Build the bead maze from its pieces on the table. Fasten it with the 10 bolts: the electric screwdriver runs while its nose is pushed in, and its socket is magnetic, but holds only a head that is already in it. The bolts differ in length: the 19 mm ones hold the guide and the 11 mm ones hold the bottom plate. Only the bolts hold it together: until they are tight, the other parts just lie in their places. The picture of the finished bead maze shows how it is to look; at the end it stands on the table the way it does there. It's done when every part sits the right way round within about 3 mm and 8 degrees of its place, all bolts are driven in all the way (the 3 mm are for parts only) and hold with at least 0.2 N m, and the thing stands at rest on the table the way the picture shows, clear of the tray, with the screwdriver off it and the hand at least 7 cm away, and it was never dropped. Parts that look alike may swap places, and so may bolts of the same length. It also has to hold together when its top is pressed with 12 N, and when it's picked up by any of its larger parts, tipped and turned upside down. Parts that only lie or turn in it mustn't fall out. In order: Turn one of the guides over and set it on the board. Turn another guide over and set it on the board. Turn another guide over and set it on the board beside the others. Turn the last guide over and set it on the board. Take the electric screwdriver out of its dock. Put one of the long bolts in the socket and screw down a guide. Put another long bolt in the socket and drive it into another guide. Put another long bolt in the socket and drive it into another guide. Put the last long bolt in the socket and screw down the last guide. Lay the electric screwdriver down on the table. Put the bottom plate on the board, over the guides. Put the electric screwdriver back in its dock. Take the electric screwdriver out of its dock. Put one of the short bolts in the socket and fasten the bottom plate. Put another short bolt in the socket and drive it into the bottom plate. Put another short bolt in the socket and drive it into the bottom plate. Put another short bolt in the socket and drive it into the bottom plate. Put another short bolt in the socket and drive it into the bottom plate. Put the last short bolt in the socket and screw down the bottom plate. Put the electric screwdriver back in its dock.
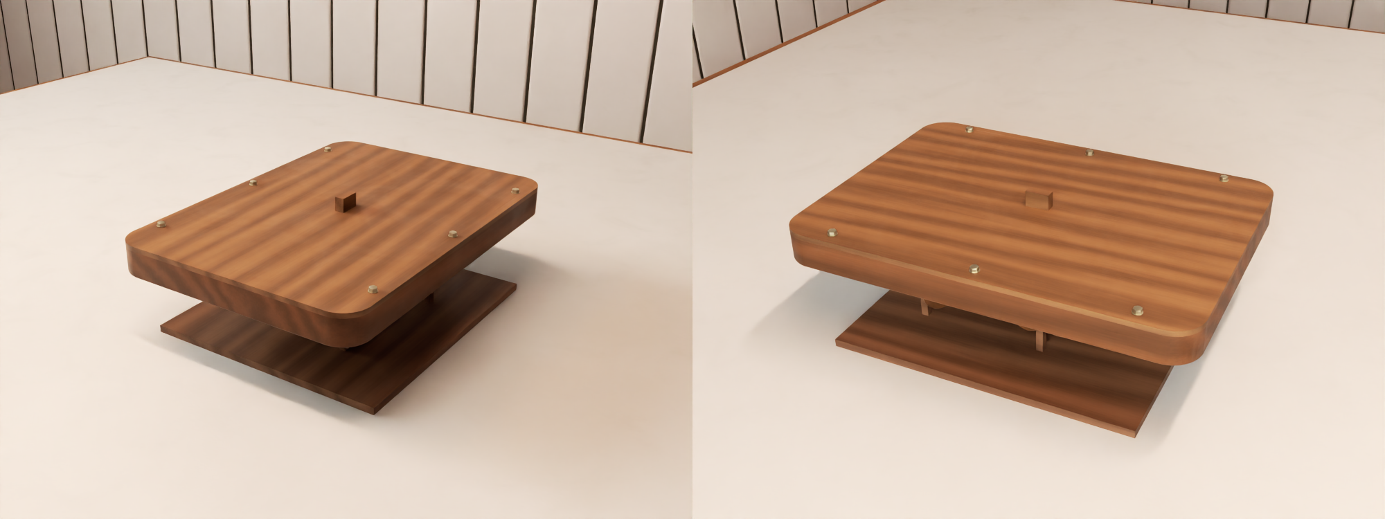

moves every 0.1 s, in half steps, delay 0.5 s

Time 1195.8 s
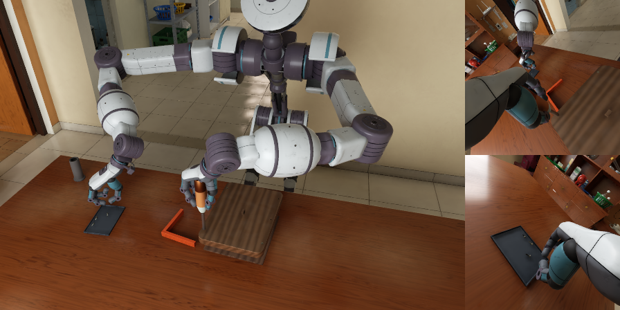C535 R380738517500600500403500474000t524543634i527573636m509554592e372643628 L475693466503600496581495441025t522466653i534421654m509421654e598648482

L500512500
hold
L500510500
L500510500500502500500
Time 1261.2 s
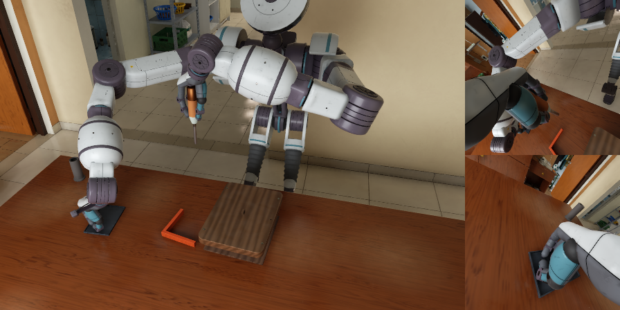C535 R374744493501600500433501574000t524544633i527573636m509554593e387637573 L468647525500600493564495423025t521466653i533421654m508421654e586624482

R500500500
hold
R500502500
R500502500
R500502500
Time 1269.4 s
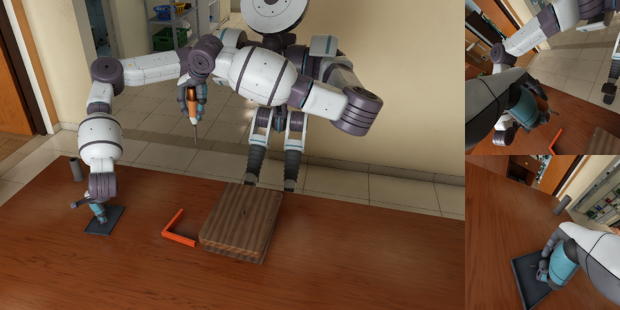C535 R376744503501600500446500584000t524543633i527573635m509554593e383637580 L468647525500600493564494423025t521466652i533421654m508421654e586625482

hold
R500500500
hold
hold
R500502500
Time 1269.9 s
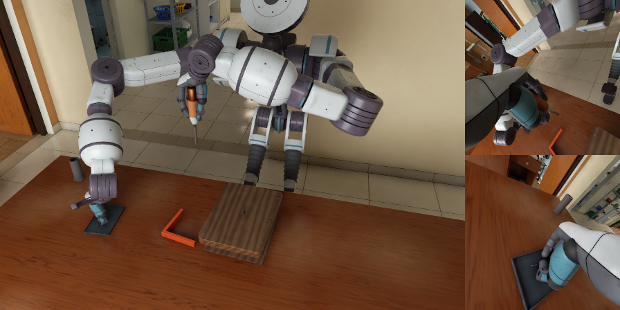C535 R376745503501600500445500584000t524543633i527573635m509554593e384638579 L468647525500600493564495423025t521466652i533421654m508421654e586625482

hold
R500502500
R500502500
Rt500503500i500498500
Rt500505500i500496501
hold
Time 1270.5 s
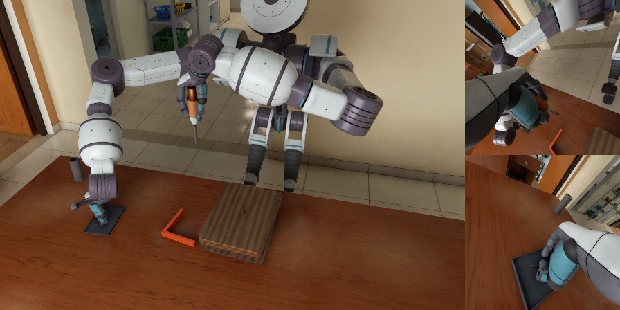C535 R376745503501600500446500584000t524543633i527573635m509554593e384638579 L468647525500600493564495423025t521466652i533421654m508421654e586625482

Rt500504500i500496500
Rt500503500i500495500
Rt500503500
Rt500500499i500499500
Rt501503498i501498498m500500497
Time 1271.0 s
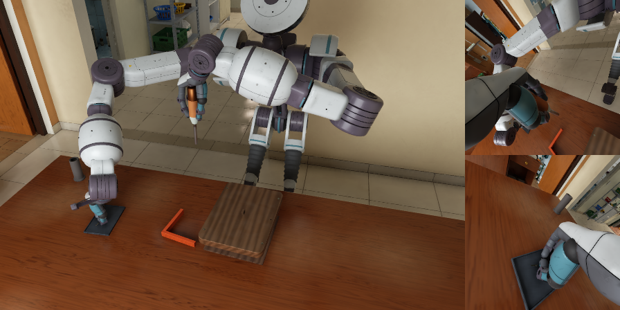C535 R376745503500600500446500584000t524546633i527570635m509554593e384638579 L468647525500600493564495423025t521466652i533421654m508421654e586625482

Rm500499496
Ri500498499
Rm500500496
hold
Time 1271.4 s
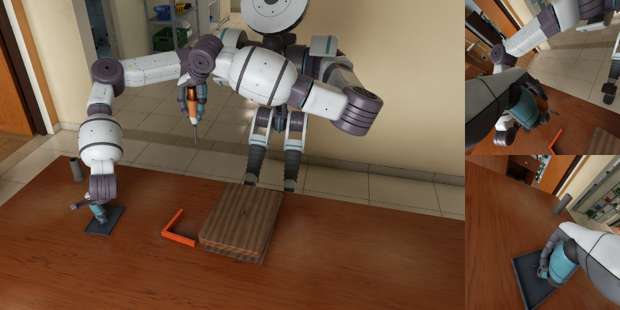C535 R376745503500600500446500584000t524549633i528566635m509554593e384638579 L468647525500600493564495423025t521466652i533421654m508421654e586625482

Rm500500497 Li498512496
R500498500m500501497
R500492500
R500484500m500501497
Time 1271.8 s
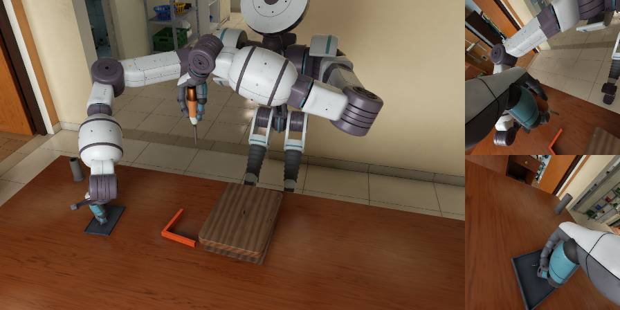C535 R376745503501600500446500584000t524550632i528566634m509553589e384638579 L468647525500600493564495423025t521466652i533421654m508421654e586625482

R500474500m500500497
R501472502m500500497
R500480500t500502499
R500492500
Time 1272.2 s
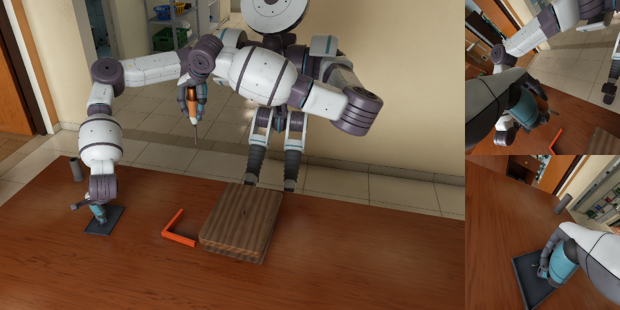C535 R376745503501600500446500584000t524550633i528566635m509554585e384638579 L468647525500600493564495423025t521466652i533421654m508421654e586625482

hold
Rm500500501 Lt502476493
hold
hold
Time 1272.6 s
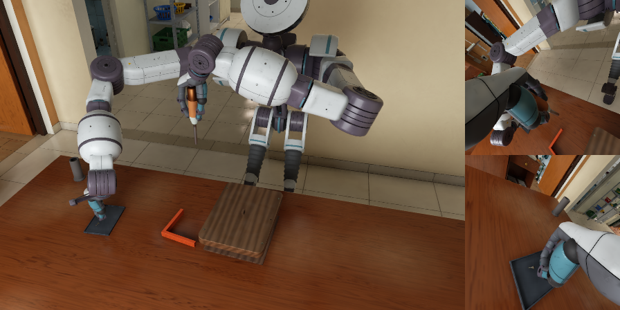C535 R376740503501600500446501584000t524550633i528566635m509555582e383637580 L468647525500600493564495423025t521466652i533421654m508421654e586625482

hold
hold
hold
hold
hold
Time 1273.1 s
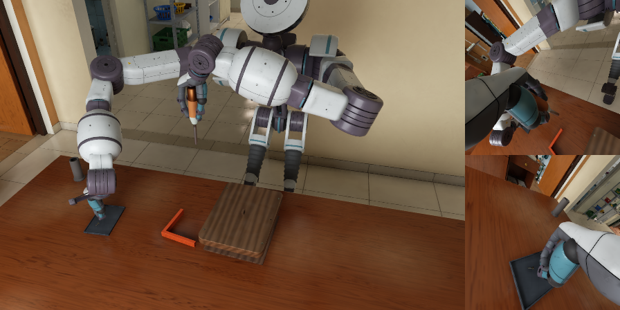C535 R376740503501600500446500584000t524550633i528566635m509555582e383636581 L468647525500600493564495423025t521466653i533421654m508421654e586625482

Rm500500501
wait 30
Lt503475493
hold
hold
hold
hold
hold
hold
hold
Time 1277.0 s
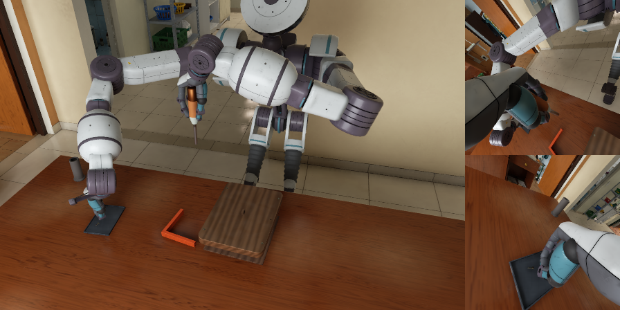C535 R376740503501600500446500584000t524550633i528566635m509555583e383636581 L468647525500600493564495423025t521466653i533421654m508421654e586625482

R500498500
R500490500
R500480500
R503464501
R508452503500502496500
R521444503503506488500
R536444505504510480500
R553450508506514471500e498484505 Lt502476492
R564456509510518464500
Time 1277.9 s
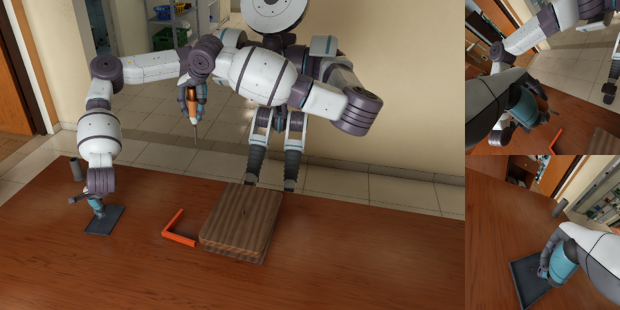C535 R376738503501600500446500584000t524550633i528566635m509555583e383635581 L468647525500600493564495423025t521466653i533421654m508421654e586625482

R570460511512518461500
R572464512511518459500
R572464512511518459500
R570466513512516461500
